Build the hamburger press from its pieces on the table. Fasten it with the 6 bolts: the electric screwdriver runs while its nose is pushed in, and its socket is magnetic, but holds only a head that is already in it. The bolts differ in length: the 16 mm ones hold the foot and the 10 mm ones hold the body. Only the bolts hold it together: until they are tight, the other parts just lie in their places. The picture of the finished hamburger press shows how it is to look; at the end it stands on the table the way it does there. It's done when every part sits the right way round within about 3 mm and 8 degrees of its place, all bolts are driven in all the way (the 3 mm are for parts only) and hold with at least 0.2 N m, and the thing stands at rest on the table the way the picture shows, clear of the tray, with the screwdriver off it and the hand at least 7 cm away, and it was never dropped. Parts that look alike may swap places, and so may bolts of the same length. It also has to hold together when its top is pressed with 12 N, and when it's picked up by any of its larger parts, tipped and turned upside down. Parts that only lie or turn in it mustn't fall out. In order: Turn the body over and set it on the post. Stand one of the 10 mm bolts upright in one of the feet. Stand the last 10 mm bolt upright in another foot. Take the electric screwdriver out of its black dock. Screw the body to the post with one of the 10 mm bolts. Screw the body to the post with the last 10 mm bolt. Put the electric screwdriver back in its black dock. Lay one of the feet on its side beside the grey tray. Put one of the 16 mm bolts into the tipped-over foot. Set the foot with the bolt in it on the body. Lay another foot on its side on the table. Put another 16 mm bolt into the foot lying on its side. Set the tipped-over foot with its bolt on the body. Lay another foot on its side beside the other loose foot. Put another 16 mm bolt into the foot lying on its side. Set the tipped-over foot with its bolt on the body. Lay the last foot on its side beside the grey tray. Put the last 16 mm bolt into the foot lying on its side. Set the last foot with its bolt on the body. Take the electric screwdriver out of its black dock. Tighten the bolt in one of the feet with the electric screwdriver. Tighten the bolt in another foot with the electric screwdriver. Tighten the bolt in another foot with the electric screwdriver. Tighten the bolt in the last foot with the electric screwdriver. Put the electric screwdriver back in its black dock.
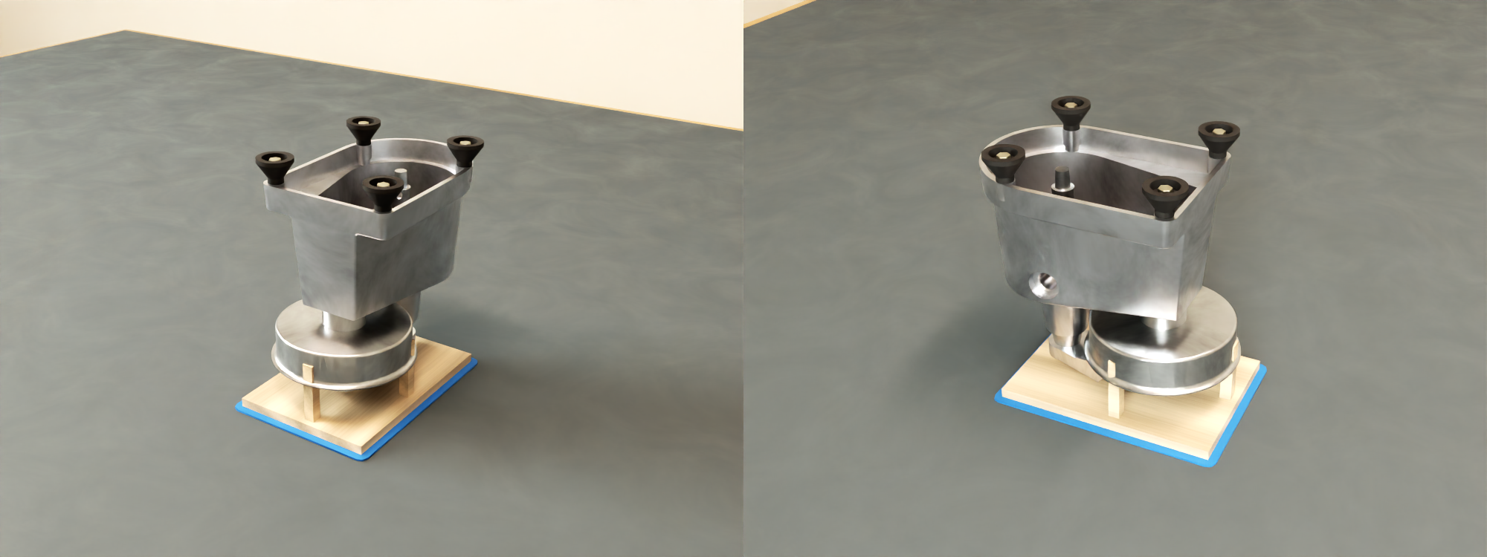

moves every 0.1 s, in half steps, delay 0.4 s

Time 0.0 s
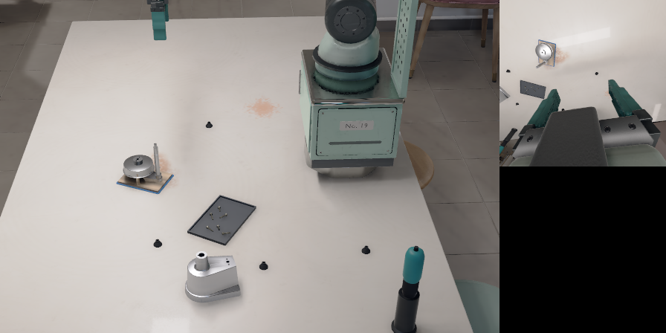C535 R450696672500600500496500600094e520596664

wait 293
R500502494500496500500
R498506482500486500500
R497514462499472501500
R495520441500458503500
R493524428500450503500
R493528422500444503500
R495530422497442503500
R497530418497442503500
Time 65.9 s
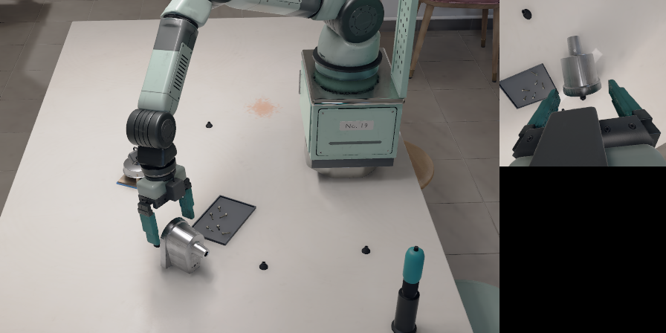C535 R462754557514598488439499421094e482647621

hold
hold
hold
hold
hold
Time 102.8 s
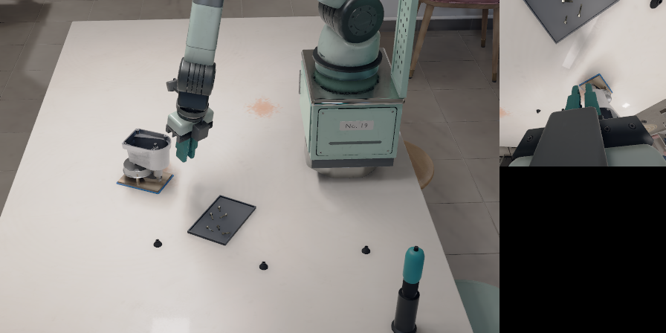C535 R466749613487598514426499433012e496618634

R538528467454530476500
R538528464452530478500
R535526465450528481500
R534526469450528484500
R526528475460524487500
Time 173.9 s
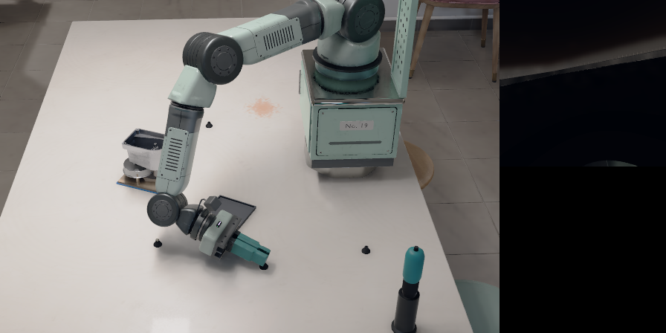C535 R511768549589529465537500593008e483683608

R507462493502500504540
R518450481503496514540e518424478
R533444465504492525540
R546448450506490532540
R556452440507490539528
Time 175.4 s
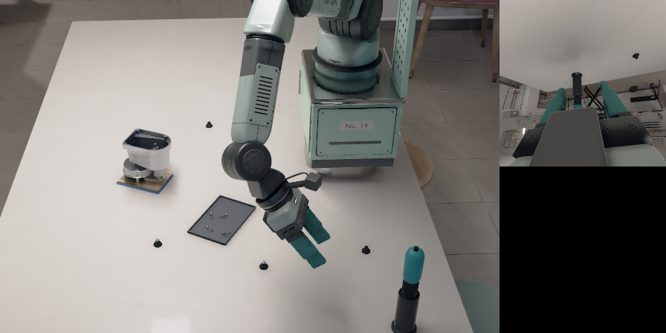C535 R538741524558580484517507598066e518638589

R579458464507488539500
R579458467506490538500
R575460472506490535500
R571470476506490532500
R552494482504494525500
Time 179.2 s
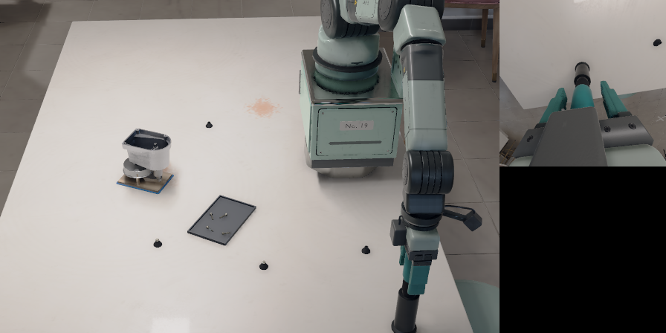C535 R575742507500600500496500600066e575641577

R500500500500500500460
R500500500500500500460
R500500500500500500460
R500500500500500500465
hold
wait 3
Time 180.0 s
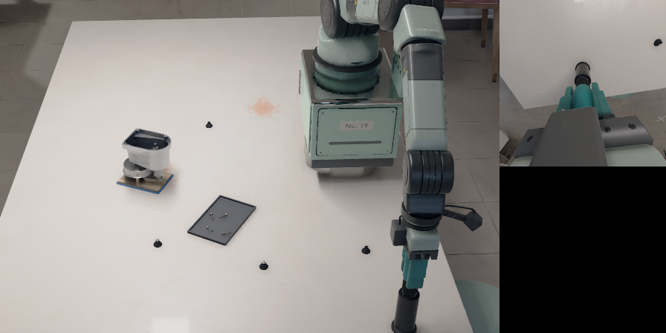C535 R575742507500600500496500600034e575641577

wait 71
R500492500
R500476500
R500446500
R501416499
R497400500
R493404502
R475424509
R451460523e484464520
R425486534
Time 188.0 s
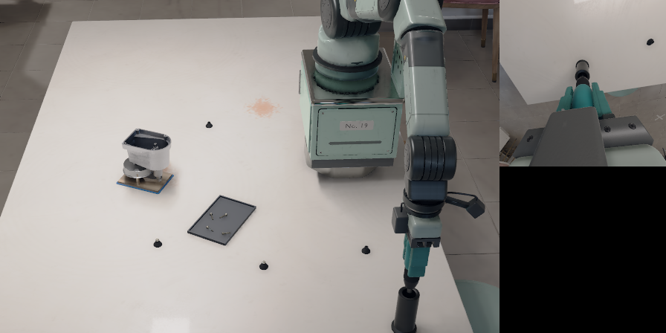C535 R575733507500600500496500600034e575636580

R414506540
R410516545
R409520549
R406518552
R410516553
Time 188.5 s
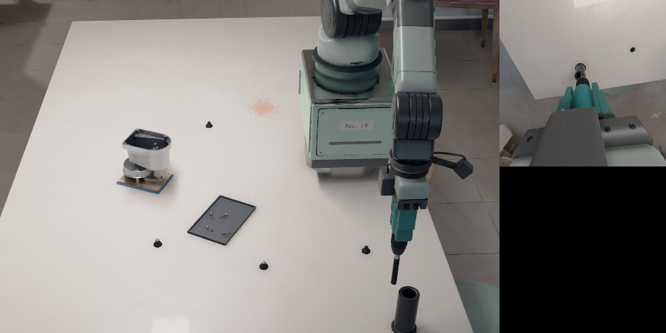C535 R566717511500600499496501600034e571625586

R410518556
R410518559
R415518560
R412518563
R415518563
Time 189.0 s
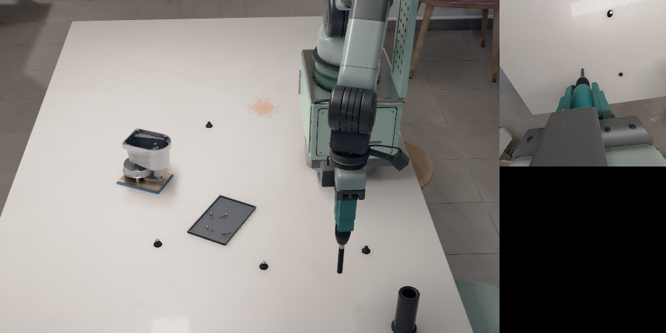C535 R543722524500600499496501600034e560619590

R418518563
R429522557
R444528546
R464532530
R482528513
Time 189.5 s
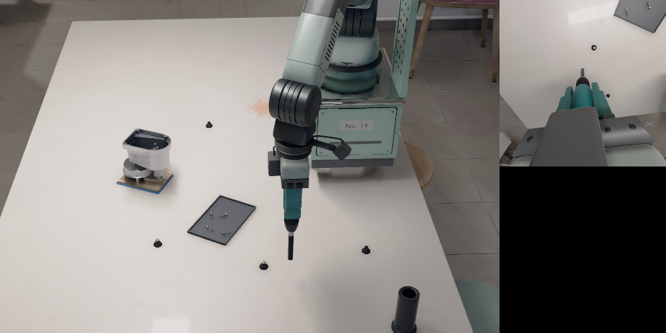C535 R520727539500600499496501600034e547615595

R497518503
R499508501
R500500500
hold
hold
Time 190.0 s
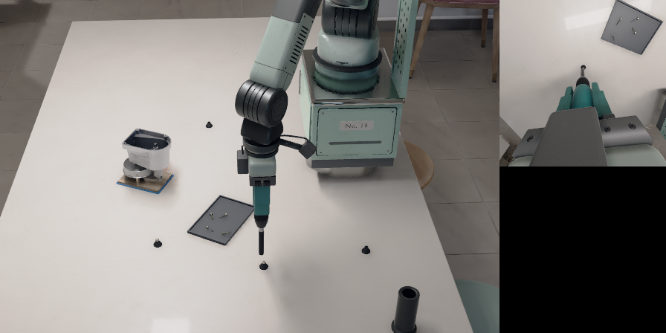C535 R508735549500600500496500600034e539616596

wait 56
R501500501
R503504500
R504506501
R507508501
R507508501
R504508501
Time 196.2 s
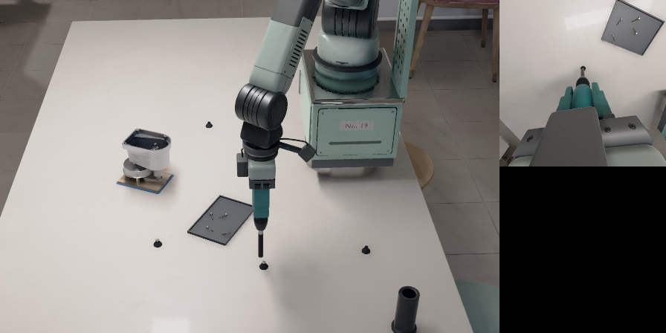C535 R508736550500600500496500600034e538617595

R501508501
R501506501
R501504501
R500504500
R500504500
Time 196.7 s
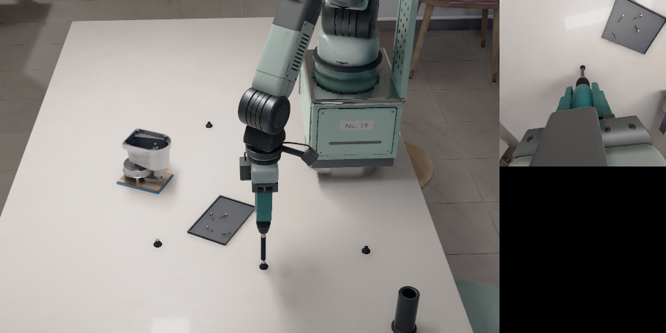C535 R509738550500600500496500600034e539617594

R500502500
R500498500
hold
hold
hold
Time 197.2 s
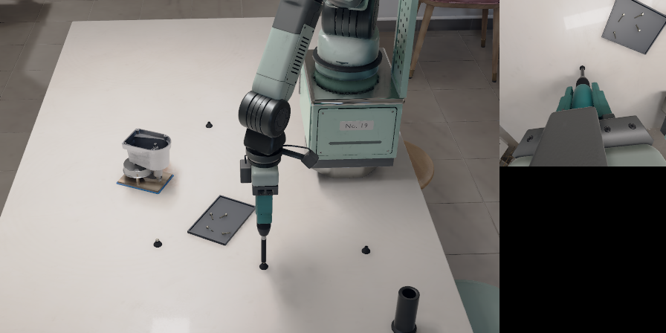C535 R509740550500600500496500600034e538618594

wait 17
R500500500
R500502500
R500502500
R500504500
R500506500
R500508500
R500508500
R500508500
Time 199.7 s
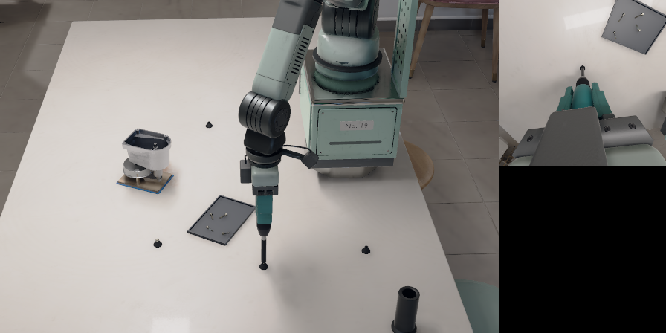C535 R509740550500600500496500600034e538618594

R500508500
R500508500
R500510500
hold
R501510501
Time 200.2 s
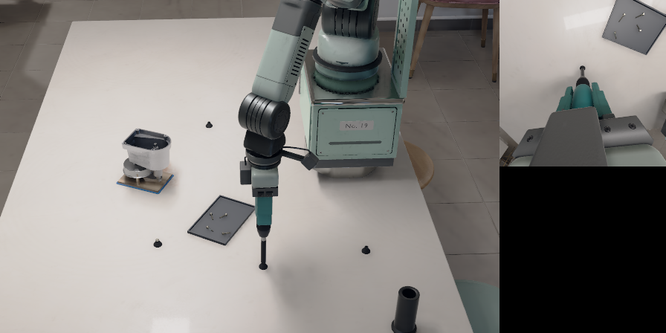C535 R509741550500600500496500600034e538619593

hold
hold
hold
hold
hold
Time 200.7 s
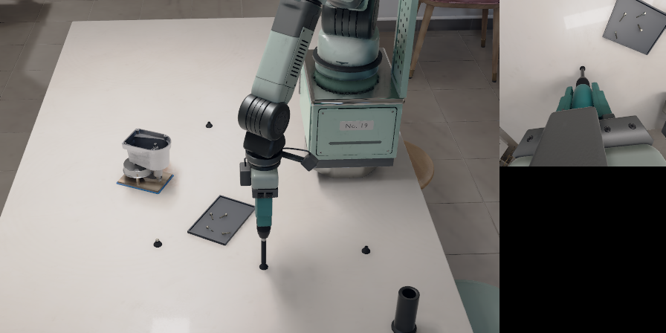C535 R509741550500600500496500600034e538619593

hold
hold
hold
hold
hold
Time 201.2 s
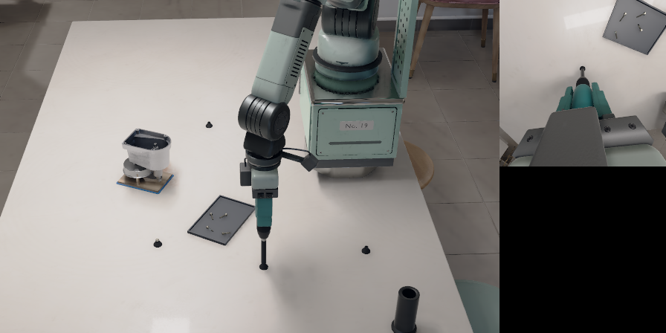C535 R509741550500600500496500600034e538619593

hold
hold
hold
hold
hold
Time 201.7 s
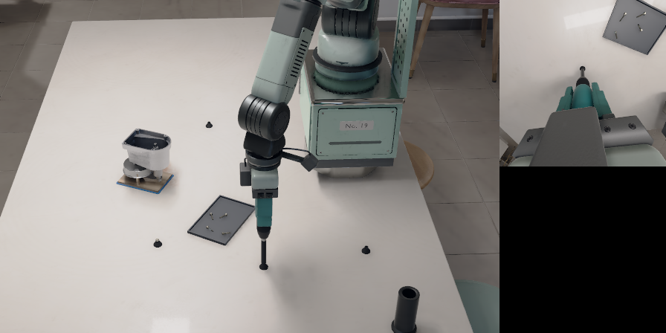C535 R509741550500600500496500600034e538619593

hold
hold
hold
hold
hold
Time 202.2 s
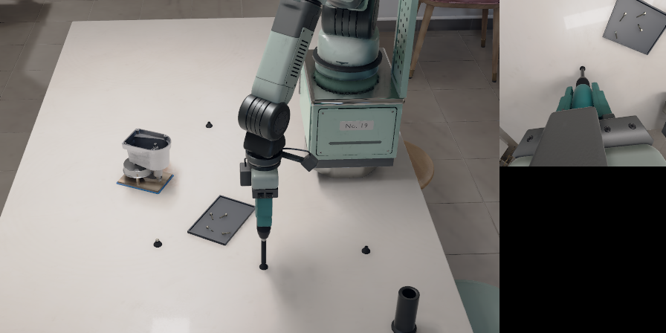C535 R509741550500600500496500600034e538619593

hold
hold
hold
hold
hold
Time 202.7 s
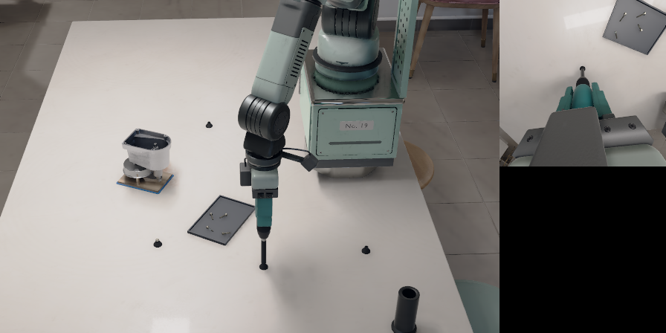C535 R509741550500600500496500600034e538619593

hold
hold
hold
hold
hold
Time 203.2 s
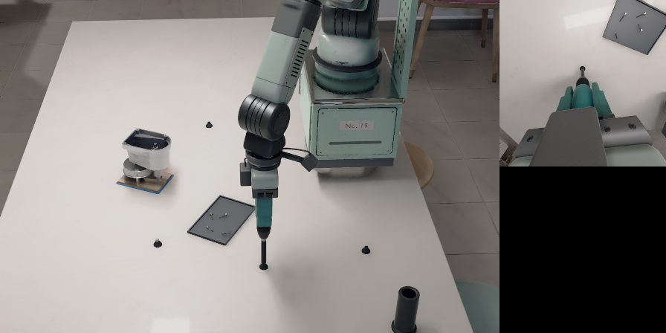C535 R509741550500600500496500600034e538619593

hold
hold
hold
hold
hold
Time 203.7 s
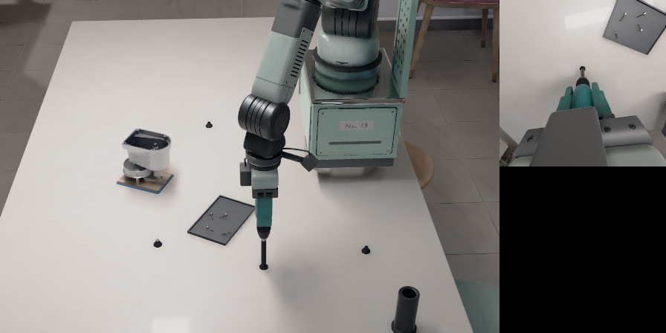C535 R509741550500600500496500600034e538619593

hold
hold
hold
hold
hold
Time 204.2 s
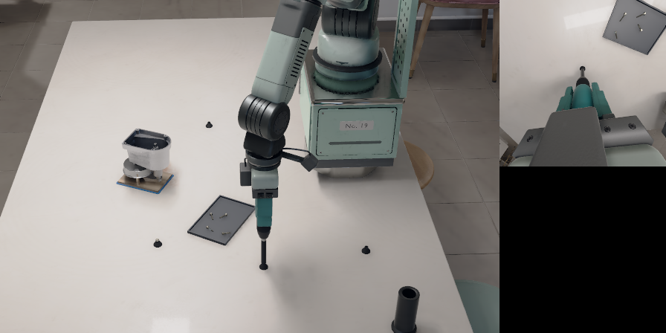C535 R509741550500600500496500600034e538619593

hold
hold
hold
hold
hold
